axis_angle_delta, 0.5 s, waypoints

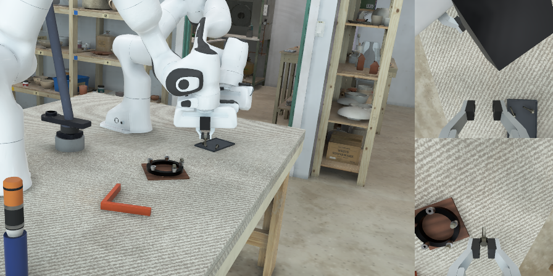R 492 50 129, 0 22 -98, 94 33 7, 10. L 495 189 163, 0 -39 -92, -95 29 -12, 24. Camera 952 -1217 528, -32 90 -29, 93 36 9

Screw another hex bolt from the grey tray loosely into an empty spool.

right position: -4.2 -4.2 -0.1; rotation: -0.09 -0.18 0.98 46.1; gripper: 0.5
left position: -3.7 4.7 -3.0; rotation: 0.19 -0.30 -0.93 44.3; gripper: 2.7
